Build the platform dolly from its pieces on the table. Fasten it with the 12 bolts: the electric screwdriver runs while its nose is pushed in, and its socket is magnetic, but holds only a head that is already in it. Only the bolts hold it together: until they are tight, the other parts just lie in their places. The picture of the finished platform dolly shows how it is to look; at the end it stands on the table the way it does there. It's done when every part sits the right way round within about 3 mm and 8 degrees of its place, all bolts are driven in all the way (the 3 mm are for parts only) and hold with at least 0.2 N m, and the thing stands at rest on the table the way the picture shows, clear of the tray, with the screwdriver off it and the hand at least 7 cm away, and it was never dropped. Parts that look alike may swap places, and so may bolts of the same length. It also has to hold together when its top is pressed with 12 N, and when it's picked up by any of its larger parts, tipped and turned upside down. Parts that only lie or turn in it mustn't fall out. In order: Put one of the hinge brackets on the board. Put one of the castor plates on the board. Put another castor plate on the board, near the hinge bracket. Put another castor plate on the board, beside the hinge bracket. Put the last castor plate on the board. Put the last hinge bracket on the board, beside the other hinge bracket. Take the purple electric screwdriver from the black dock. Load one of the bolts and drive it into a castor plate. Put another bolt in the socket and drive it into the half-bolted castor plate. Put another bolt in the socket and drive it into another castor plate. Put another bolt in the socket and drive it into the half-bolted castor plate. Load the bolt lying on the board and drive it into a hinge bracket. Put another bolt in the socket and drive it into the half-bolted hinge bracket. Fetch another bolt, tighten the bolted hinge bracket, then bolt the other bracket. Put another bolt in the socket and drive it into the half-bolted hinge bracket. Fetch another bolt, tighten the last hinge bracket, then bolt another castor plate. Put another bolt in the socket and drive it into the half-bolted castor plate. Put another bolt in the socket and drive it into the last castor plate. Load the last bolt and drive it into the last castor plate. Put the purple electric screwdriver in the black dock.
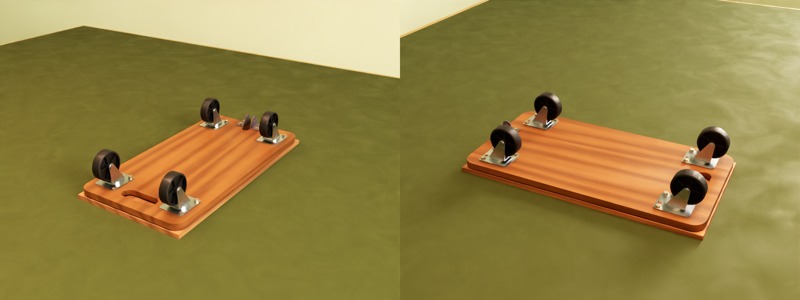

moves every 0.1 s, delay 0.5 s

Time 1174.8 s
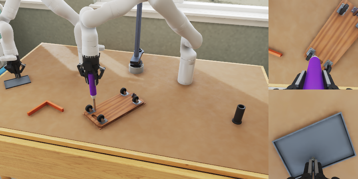C535 R319712584500600500401500487002e350571621 L451669503495600498598504479035e528575529

R526499456505480494500
R527499457505479493500
R529499458504479492500 L500500500
R531498460504479492500 L500501500
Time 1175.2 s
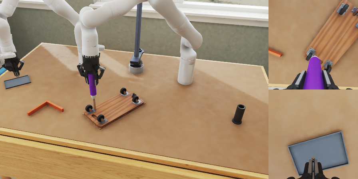C535 R323703574503600503404504474002e354568618 L451669503495600498598504479035e528575529

R532498461504479492500 L500503500
R533498462503479491500 L500504500
R534498463503479490500 L500506500
R536498465503479489500 L500507500
